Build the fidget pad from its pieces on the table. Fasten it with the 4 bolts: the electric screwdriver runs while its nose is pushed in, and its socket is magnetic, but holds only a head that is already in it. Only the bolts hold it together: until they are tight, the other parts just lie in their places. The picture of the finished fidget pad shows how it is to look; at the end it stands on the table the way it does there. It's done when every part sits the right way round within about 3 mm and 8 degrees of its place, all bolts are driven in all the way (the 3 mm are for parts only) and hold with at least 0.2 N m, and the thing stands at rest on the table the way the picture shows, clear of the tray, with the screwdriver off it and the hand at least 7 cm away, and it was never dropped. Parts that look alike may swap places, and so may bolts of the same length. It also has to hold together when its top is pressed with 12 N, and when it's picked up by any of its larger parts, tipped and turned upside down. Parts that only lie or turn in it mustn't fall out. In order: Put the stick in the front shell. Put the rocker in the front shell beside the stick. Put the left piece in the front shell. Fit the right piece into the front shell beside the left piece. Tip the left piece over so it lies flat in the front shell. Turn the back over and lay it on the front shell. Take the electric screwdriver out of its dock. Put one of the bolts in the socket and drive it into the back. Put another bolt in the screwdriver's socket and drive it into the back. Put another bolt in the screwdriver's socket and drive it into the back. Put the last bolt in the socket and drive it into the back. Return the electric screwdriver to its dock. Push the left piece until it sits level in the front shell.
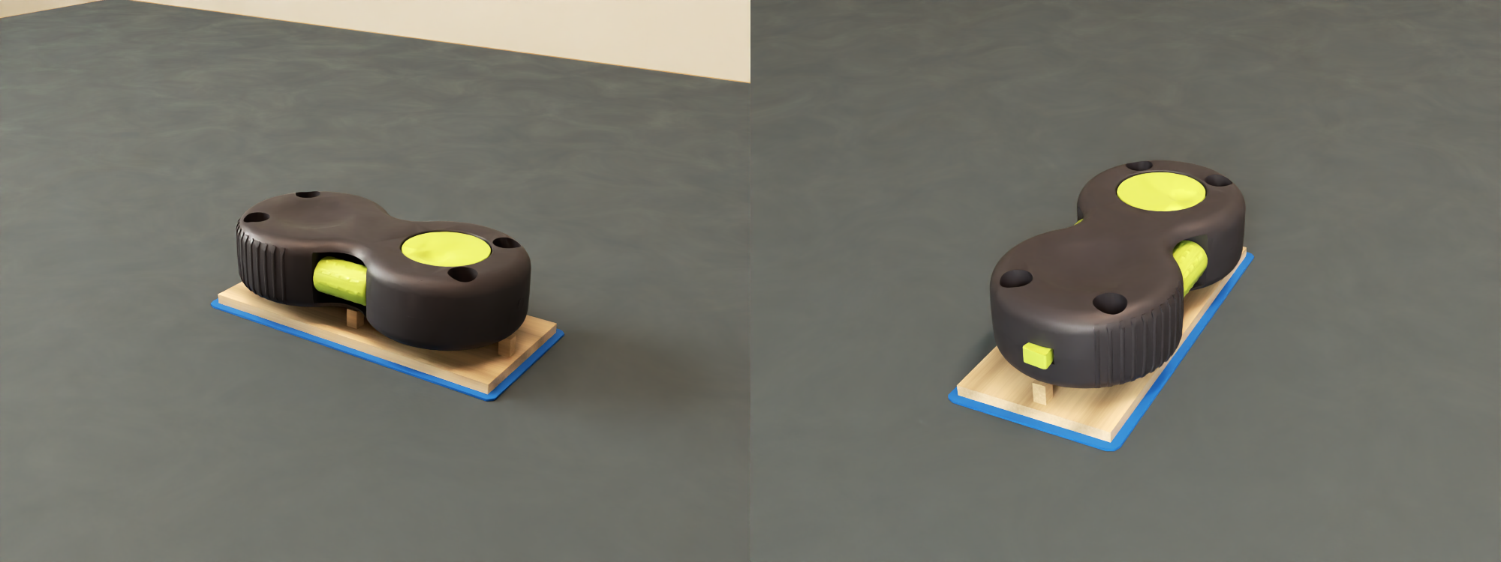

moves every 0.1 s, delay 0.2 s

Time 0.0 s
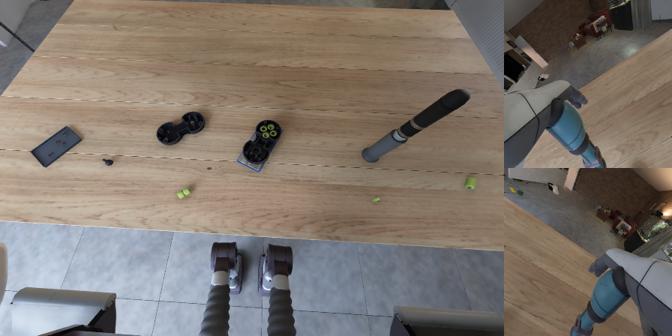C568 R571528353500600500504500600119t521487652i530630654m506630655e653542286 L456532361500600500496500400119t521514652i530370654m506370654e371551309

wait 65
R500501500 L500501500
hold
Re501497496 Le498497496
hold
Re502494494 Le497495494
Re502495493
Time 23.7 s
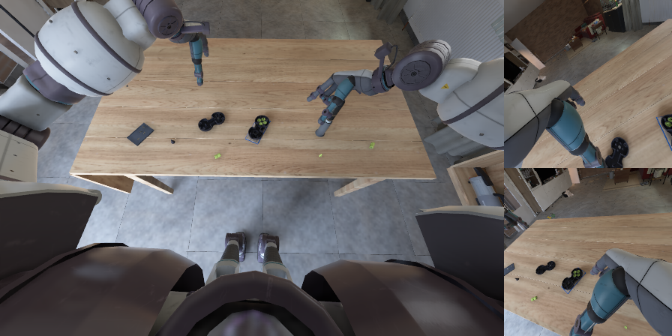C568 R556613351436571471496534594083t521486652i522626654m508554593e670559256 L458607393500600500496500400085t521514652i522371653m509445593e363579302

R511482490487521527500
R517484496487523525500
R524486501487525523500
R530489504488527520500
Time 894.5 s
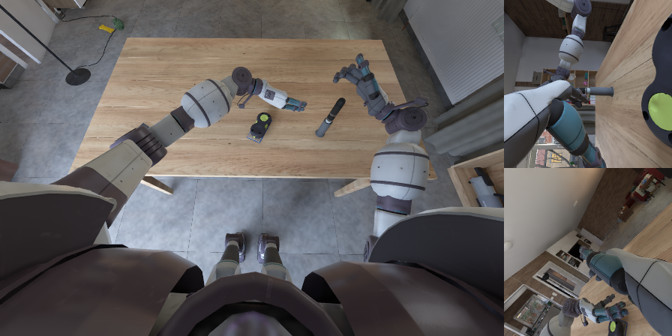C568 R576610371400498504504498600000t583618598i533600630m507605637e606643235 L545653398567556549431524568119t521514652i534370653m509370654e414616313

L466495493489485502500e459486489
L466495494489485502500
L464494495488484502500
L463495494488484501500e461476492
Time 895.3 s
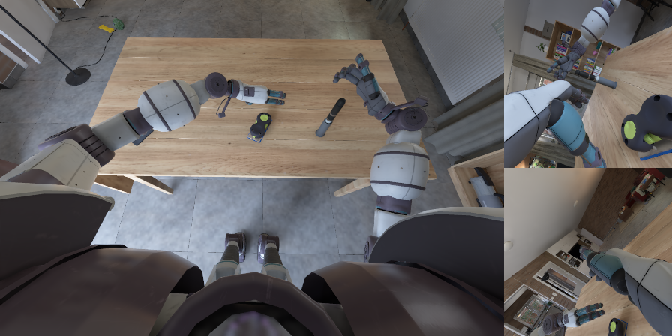C568 R576610371400498504504498600000t583618598i533600630m507605637e607643235 L516648392542575551409535523119t521514652i534370653m509370654e382603304

L467496493488484502500
L466494494488484502500
L465495494488484502500
L465495495488484502500
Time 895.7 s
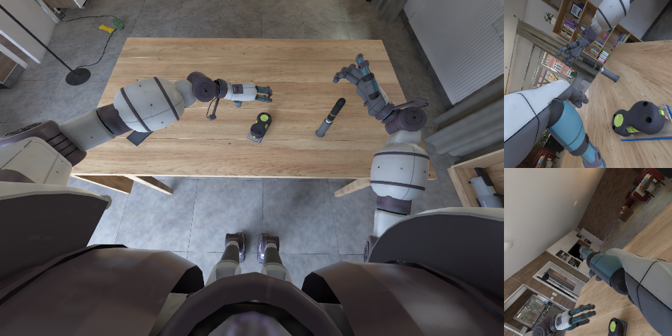C568 R576610371400498504504498600000t583618598i533600630m507605637e607643235 L501647389529584546406534497119t521514652i534370653m509370654e371594300

L465495495488484502500
L466496495488484502500
L465497495488484503500
L464497495488485503500
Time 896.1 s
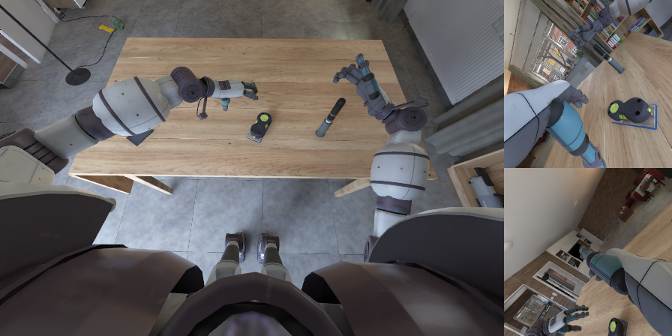C568 R576610371400498504504498600000t583618598i533600630m507605637e607643235 L487645387517592536409529470119t521514652i534370653m509370654e364592292

L463496495488485502500
L464497495488484502500
L465497495488484503500
L466495496489484503500
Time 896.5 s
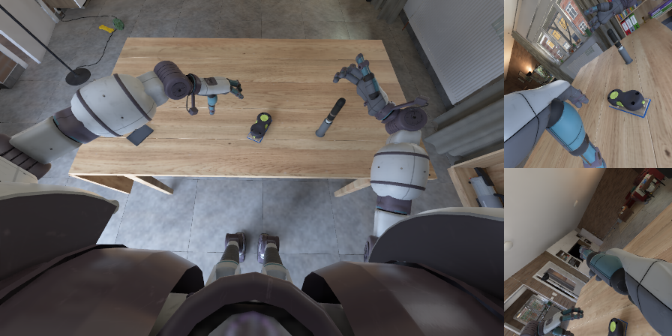C568 R576610371400498504504498600000t583618598i533600630m507605637e607643235 L471644384508597522418519446119t521514652i534370653m509370654e358589286

L469496497490486502500
L473498497491488502500
L480499497493491502500
L487499498495494501500
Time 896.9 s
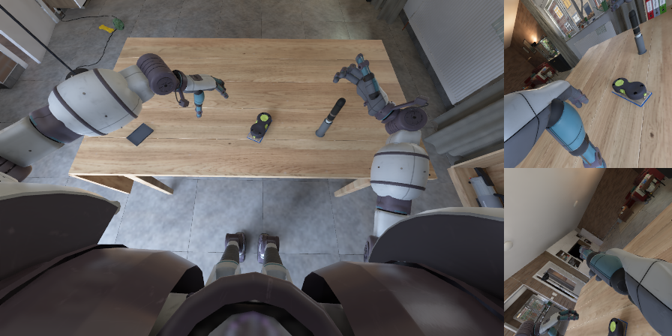C568 R576610371400498504504498600000t583618598i533600630m507605637e607643235 L457642381502600508432507427119t521514652i534370653m509370654e353584282

L494499499497497501500
L498499500
hold
hold
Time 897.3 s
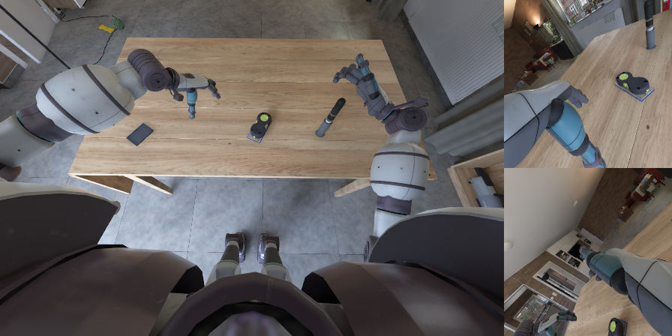C568 R576610371400498504504498600000t583618598i533600630m507605637e607643235 L451642380500600500439500421119t521514652i534370653m509370654e351582281

L500500500
hold
hold
hold
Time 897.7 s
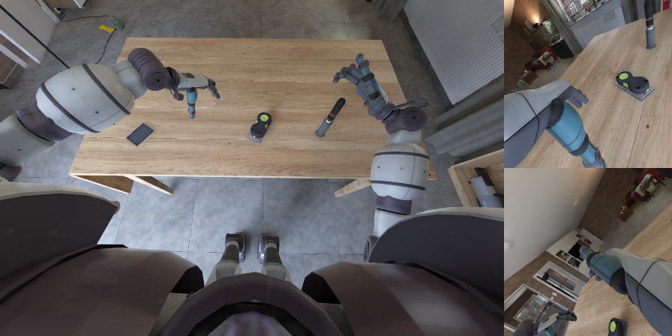C568 R576610371400498504504498600000t583618598i533600630m507605637e607643235 L451642380500600500439500421119t521514652i534370653m509370654e351582281

hold
hold
hold
hold
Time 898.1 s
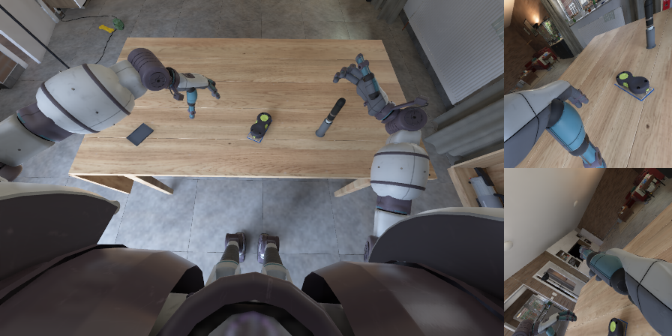C568 R576610371400498504504498600000t583618598i533600630m507605637e607643235 L451642380500600500439500421119t521514652i534370653m509370654e351582281

done
